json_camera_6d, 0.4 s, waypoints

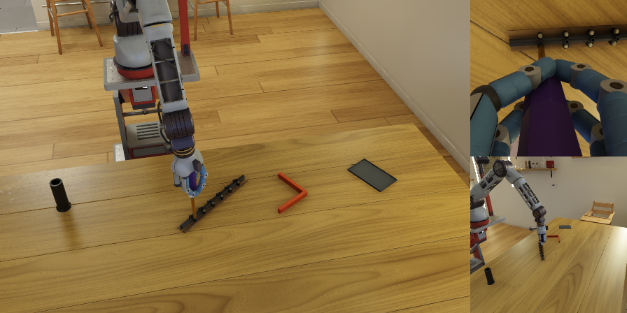R -128 96 1394, 9 73 68, 64 -56 52, 0, tips 22 0 143, 18 9 146, -18 4 143, -18 -6 146. Base. Camera 1125, 1 -76 -64
{"arm": {"position": [-0.128, 0.096, 1.394], "rotation": [-0.759, -0.389, 0.522, 0.645, -0.559, 0.521], "gripper": 0.000, "thumb": [0.022, 0.000, 0.143], "index": [0.018, 0.009, 0.146], "middle": [-0.018, 0.004, 0.143], "ring": [-0.018, -0.006, 0.146]}, "base": [0.000, 0.000, 0.000]}

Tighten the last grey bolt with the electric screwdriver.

{"arm": {"position": [-0.128, 0.100, 1.399], "rotation": [-0.760, -0.390, 0.520, 0.644, -0.559, 0.522], "gripper": 0.000, "thumb": [0.018, 0.020, 0.130], "index": [0.018, -0.028, 0.121], "middle": [-0.018, -0.025, 0.123], "ring": [-0.018, 0.029, 0.121]}, "base": [0.000, 0.000, 0.000]}
